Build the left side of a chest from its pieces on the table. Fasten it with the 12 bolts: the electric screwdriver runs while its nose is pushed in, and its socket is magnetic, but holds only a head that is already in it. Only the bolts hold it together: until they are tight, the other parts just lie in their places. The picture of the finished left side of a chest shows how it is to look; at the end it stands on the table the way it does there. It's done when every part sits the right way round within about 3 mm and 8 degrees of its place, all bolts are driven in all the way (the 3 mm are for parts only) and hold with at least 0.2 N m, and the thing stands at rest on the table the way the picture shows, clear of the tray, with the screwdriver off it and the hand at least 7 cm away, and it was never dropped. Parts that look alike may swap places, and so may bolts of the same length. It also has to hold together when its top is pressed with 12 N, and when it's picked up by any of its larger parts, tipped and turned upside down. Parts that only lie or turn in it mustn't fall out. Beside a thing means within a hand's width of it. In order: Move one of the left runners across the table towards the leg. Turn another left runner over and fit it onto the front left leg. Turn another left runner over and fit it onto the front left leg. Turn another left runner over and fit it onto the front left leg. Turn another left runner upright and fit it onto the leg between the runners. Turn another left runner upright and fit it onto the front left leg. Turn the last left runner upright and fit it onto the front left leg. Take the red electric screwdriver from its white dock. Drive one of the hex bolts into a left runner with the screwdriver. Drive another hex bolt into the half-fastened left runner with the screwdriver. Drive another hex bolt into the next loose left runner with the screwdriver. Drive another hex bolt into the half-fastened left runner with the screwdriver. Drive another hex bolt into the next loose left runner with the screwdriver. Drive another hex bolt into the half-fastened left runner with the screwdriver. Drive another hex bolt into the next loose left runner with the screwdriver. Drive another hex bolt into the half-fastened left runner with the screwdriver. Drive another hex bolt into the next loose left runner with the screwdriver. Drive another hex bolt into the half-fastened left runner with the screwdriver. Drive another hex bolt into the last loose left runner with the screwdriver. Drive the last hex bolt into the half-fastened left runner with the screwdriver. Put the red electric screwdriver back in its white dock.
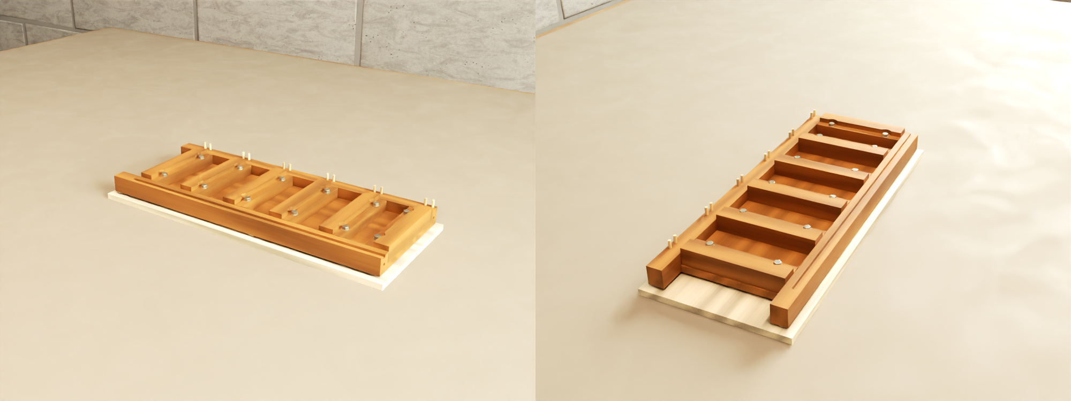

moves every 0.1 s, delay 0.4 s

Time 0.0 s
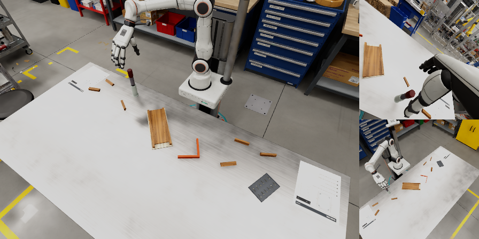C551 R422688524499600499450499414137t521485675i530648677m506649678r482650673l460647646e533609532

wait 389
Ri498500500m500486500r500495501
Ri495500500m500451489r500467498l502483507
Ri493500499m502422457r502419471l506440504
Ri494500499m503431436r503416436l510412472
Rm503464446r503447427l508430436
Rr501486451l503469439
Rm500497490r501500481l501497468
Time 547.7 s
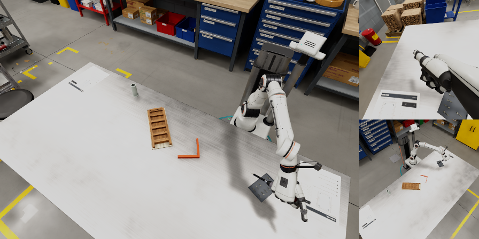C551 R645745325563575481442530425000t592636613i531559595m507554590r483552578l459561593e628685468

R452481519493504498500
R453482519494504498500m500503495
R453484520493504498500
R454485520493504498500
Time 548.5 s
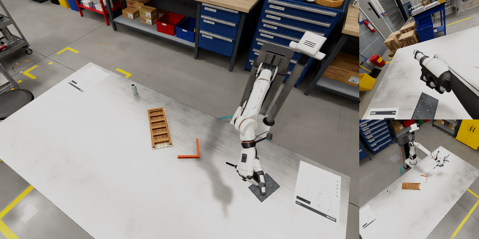C551 R603729339566560455435517426000t592636613i531559595m507554590r483552578l459561593e627682486

R455485521494504497500
R455486521493504498500
R453487522493504498500
R454488522493503497500
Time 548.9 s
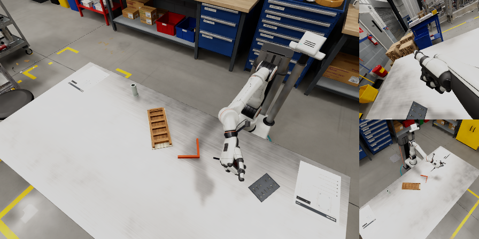C551 R583722347565551444431511429000t592636613i531559595m507554590r483552578l459561593e626682488

R456488523493503497500
R456488524493504498500
R455489525493504498500
R455489525493504497500
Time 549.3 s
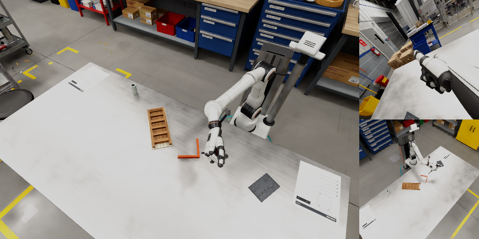C551 R562716356564541435427506432000t592636613i531559595m507554589r483552578l459561593e623682487

R455488525493504497500
R457487525493504498500
R459488525493503498500
R458489525493503497500
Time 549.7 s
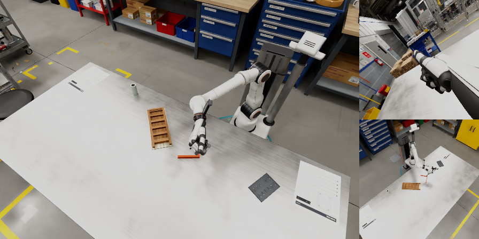C551 R540710368561529426423501436000t592636613i531559595m507554589r483552578l459561593e613683485

R456491524493504497500i500502496r500501498
R456491525493504497500
R457491526493504497500
R457491527493504498500
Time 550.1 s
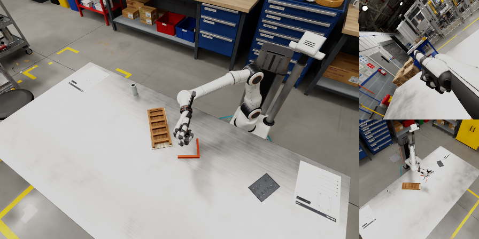C551 R523704378558519421420498440000t592636613i531559595m507554589r483552578l459561593e605685484

R459491526493504498500m500503495
R464492523494504498500l500500499
R472494518495503498500r500501498
R478500515496503498500
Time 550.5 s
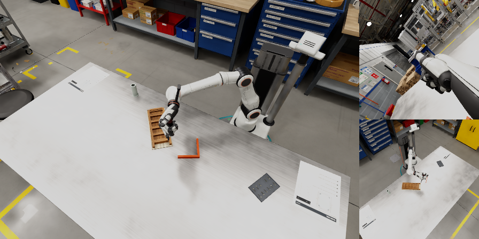C551 R500700390554506416416495446000t592636613i531558595m507554589r483552577l459561593e589692485

R482506512497503499500
R488510508498502499500i501502496l500500499
R495512504
R499510502r500501498
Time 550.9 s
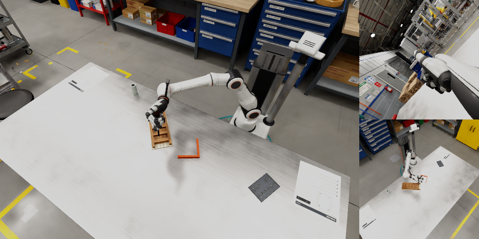C551 R484697400551497414414493450000t592636613i531558595m507554589r483552577l459561592e580698486

R501506501500500501500m500503495
R502503501
hold
hold
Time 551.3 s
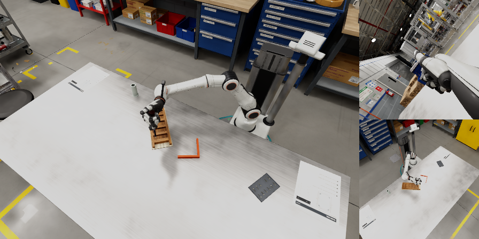C551 R479701403549493413413493452000t592636613i532558595m507554589r483552577l459561592e577700487

hold
R501498500501500500500
hold
hold
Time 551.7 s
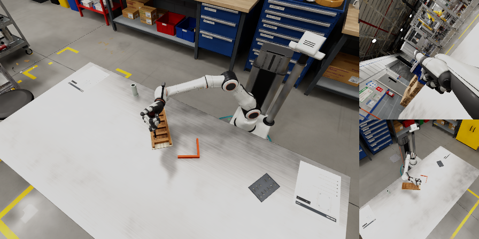C551 R479704403549492413413493452000t592636613i532558595m507554589r483552577l459561592e576700487

hold
hold
hold
hold
hold
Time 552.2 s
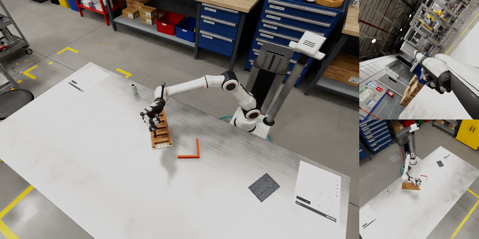C551 R479704403549492413413494452000t592636613i532558595m507554589r483552577l459561592e576700487

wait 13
R502500500
R502503499
R502503498
R502502499
R502501500
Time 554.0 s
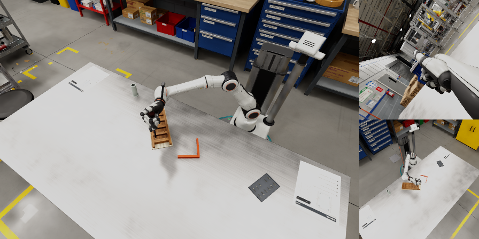C551 R479704403549492413413494452000t592636613i532558595m507554589r483552577l459561592e576700487

hold
R502500500
R502500501
R502500501
